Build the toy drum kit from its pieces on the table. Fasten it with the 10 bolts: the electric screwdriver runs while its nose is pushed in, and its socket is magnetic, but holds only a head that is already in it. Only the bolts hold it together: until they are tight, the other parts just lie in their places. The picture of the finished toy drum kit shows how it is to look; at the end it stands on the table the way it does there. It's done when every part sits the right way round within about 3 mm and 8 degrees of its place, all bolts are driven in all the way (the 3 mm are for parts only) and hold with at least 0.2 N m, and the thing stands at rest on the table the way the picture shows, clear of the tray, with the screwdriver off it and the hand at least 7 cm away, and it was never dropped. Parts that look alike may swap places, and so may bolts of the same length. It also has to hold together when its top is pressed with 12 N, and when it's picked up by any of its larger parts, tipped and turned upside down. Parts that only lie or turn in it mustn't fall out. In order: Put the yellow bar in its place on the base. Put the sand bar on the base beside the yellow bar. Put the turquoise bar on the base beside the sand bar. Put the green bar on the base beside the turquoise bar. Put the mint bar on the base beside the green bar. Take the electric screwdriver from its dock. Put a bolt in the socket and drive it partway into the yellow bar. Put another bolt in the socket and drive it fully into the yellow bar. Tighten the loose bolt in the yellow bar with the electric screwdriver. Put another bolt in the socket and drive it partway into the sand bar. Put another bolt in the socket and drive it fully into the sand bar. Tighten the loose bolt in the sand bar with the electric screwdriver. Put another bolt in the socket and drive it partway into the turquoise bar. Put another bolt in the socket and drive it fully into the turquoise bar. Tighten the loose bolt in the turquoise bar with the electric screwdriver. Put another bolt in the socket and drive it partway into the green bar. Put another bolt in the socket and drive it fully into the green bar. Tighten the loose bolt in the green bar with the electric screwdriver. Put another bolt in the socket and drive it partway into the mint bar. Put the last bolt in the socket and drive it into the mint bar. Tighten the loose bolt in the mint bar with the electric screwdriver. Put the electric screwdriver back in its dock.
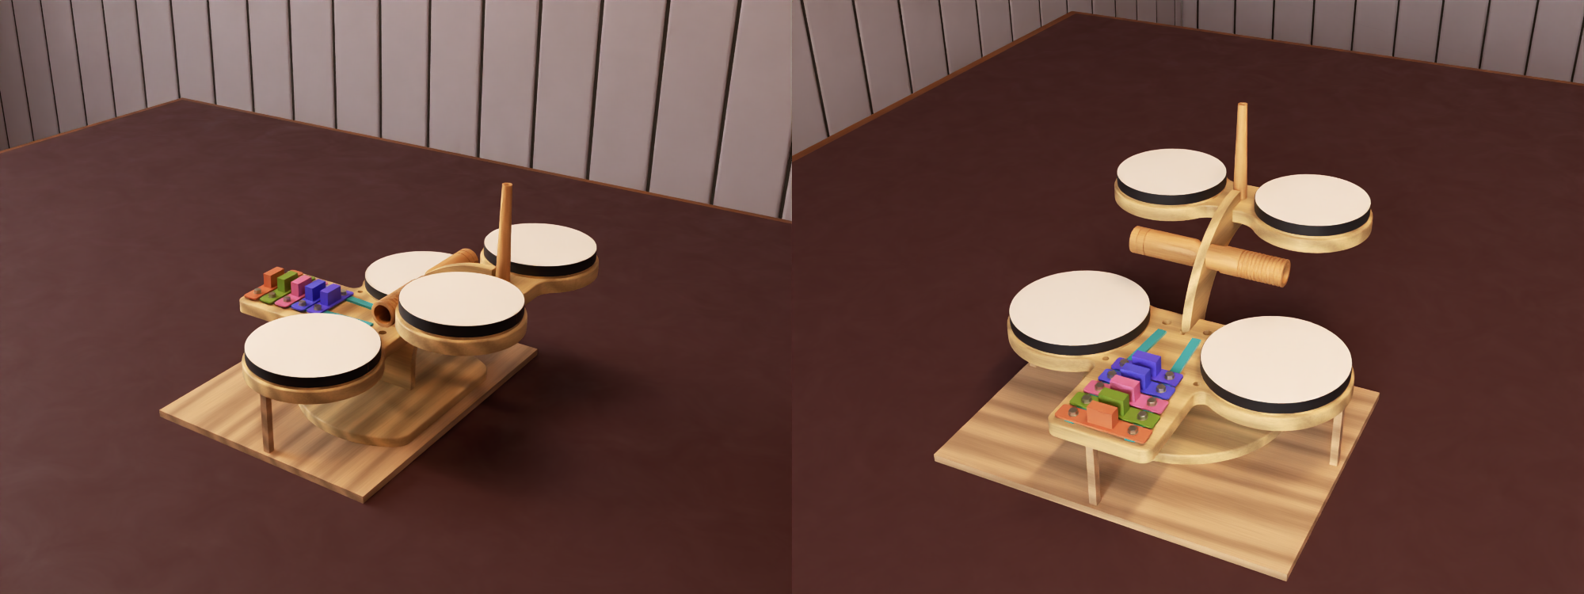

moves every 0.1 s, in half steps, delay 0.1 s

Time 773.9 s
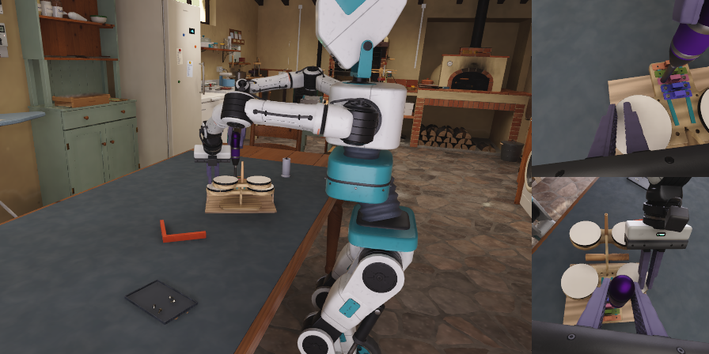C517 R473585618497579438400501507035e549520669 L454617606497587550599497512012e483535508

R500492500
R500486500
R504476499
R510466497
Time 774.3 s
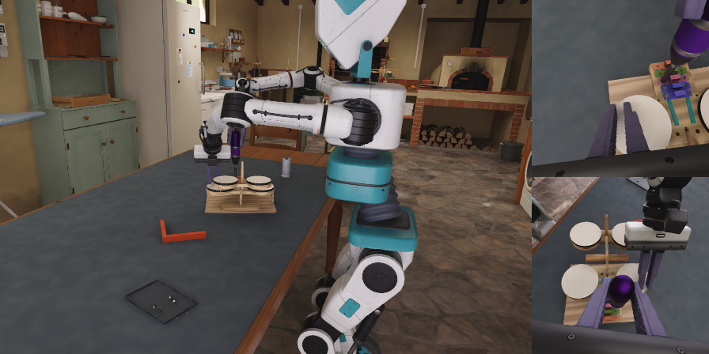C517 R473583618497578438400501507035e550518669 L454617606497587549599497512012e483534508

R523478501
R537494503
R540500503
R531500502
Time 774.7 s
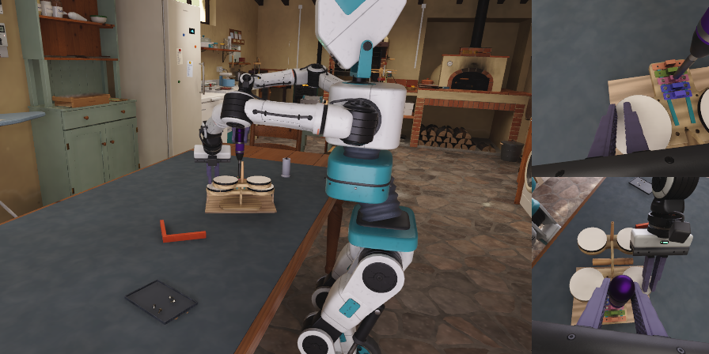C517 R480579618497578438400501507035e557517673 L454617606497587549599497512012e483534508

R517500500
hold
hold
R498500501
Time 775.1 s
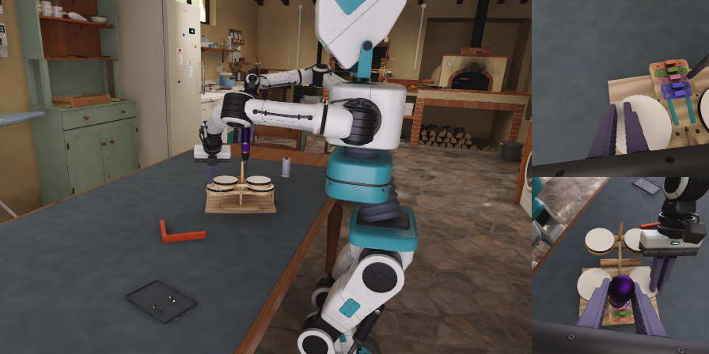C517 R483580618497578438400502507035e559517674 L454617606497587549599497512012e483534508

hold
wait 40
R500500503
R499504506
R499510508
